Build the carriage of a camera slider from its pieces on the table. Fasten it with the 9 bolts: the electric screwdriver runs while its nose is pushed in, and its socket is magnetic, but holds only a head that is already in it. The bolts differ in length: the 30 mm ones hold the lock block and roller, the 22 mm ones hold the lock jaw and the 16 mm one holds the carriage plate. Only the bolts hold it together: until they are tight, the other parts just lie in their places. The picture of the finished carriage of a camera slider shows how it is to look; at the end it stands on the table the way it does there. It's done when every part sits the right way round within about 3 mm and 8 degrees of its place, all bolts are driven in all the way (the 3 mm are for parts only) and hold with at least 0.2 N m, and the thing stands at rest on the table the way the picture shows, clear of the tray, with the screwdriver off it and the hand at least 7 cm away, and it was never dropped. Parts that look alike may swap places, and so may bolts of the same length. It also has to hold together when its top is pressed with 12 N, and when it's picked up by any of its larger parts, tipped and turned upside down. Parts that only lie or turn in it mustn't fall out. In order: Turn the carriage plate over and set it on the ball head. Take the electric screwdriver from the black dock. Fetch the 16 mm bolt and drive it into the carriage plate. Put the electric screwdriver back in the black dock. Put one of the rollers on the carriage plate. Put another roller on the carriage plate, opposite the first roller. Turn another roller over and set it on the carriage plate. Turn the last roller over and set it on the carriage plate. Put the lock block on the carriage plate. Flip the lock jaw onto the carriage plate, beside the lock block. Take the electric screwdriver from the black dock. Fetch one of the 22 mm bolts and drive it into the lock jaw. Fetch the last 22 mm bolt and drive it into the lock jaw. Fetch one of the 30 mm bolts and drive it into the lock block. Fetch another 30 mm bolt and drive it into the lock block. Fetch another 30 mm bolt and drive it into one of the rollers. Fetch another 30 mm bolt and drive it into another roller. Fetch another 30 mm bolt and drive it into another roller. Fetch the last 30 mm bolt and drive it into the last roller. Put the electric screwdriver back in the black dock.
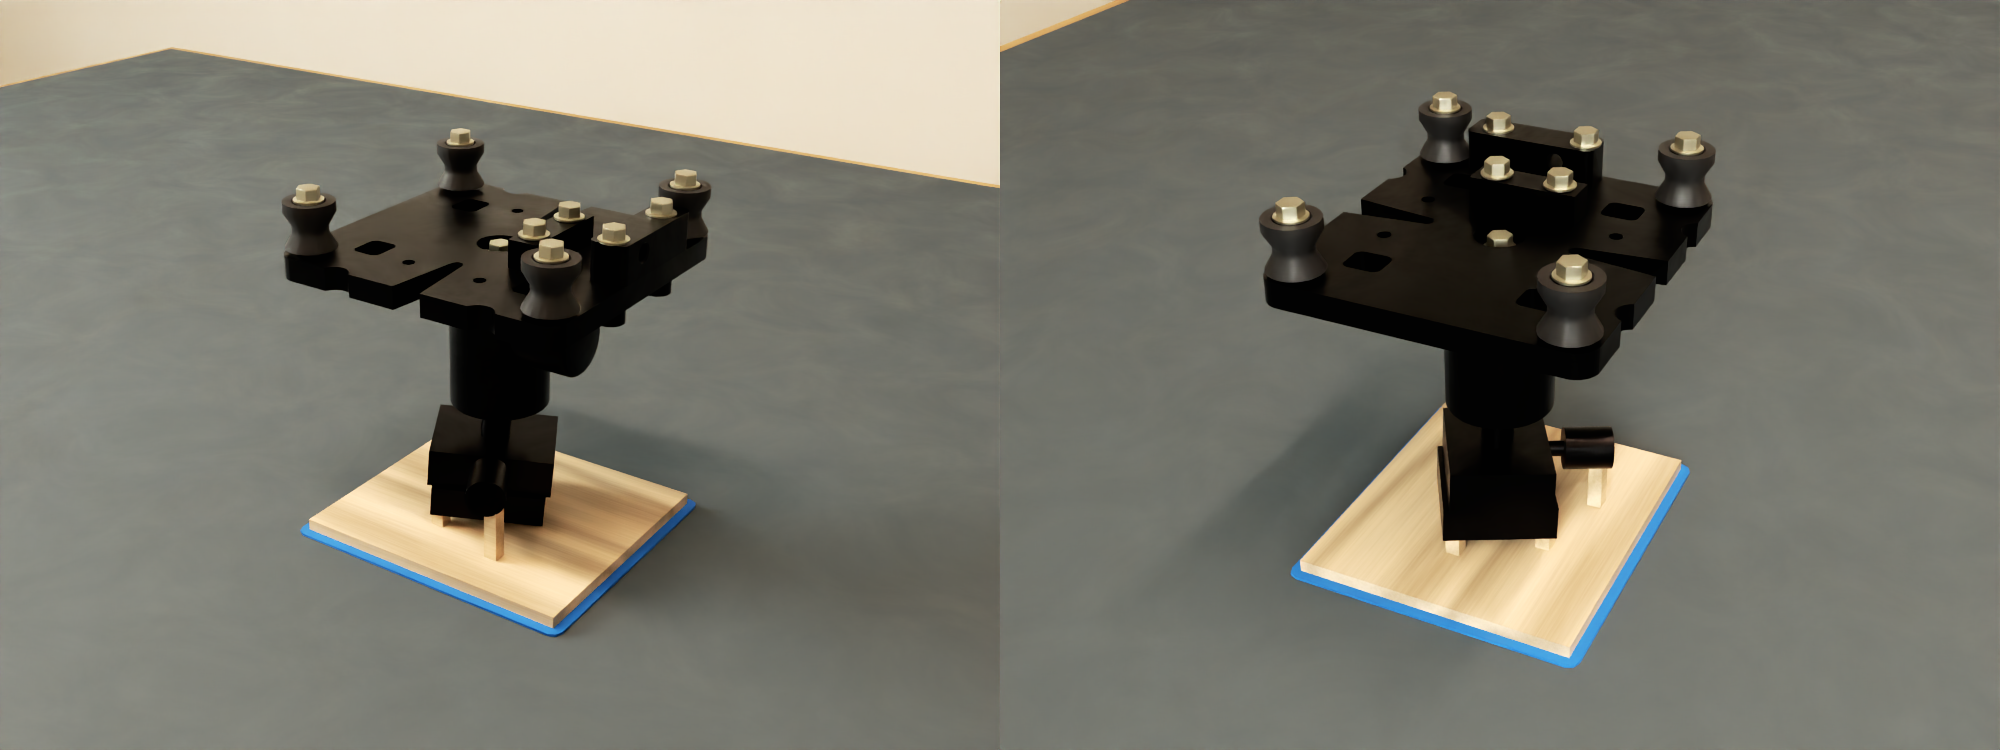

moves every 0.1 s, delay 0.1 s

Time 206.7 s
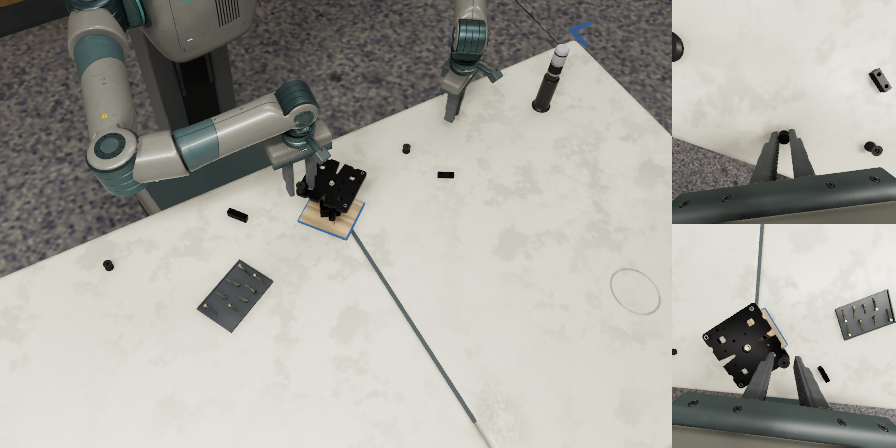C558 R482810467500600500411500455036e401755444 L576841546499600500447500415018e573765631

R497480500 L498481500
R491472499e495479500 L495470498
R480472496500501500500e483472498 L490464493501501500500
R463485491500502500500 L479465480
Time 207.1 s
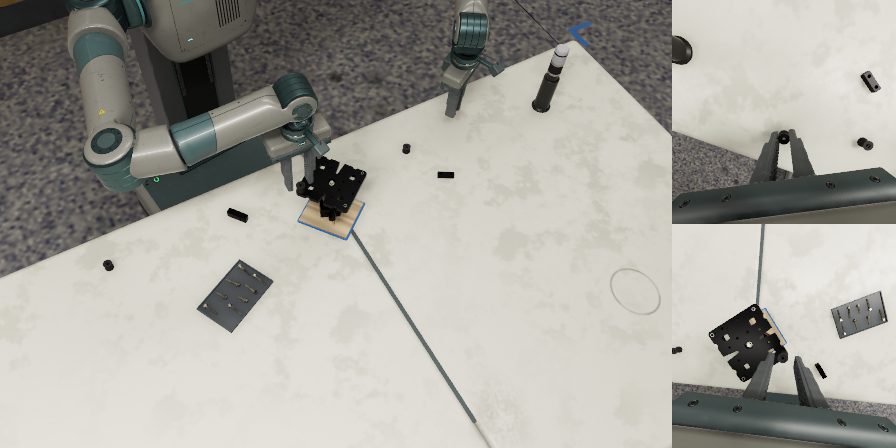C558 R478801467500600499410500456036e399749444 L574831544500600500446500416018e574762631

R448501487 L468469467501502500500
R440511484501502500500 L460474459500502500500e502490453
R438512482501502500500 L458475456500503500500
R438512483500503500500 L457477457
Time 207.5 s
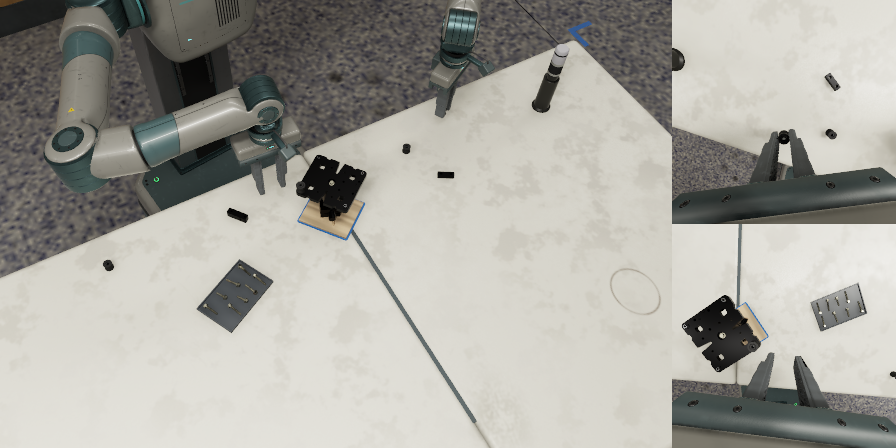C558 R461804461500600500409500458036e380749441 L563823532500600501444501417018e574759617

R438513484500503501500 L457478458500502500500
R438514484500503501500e437510503 L457478457500502500500
R438513484 L458478457e490488445
R438513484500502500500 L459479456499503500500
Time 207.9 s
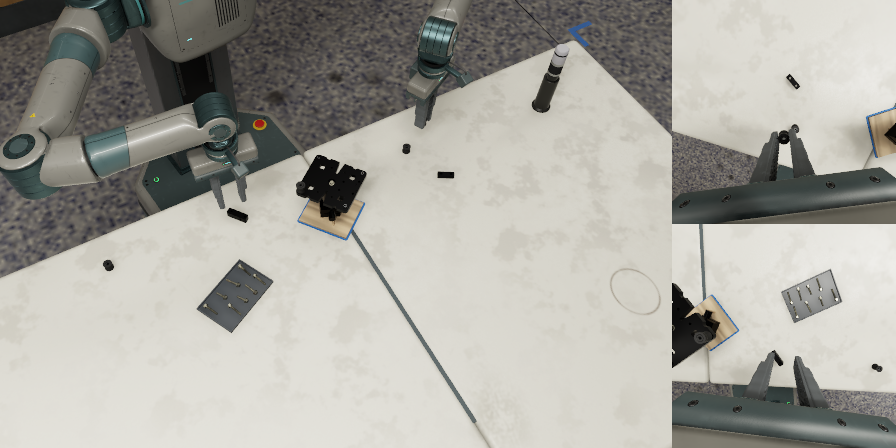C558 R438809455500600500408500461036e358753441 L547815516500600501442501418018e573756598

R438512484500502500500 L460478455
R438514485500503500500 L460480456499503500500
R438514484500503501500 L460480455
R438514484 L459480456500502500500
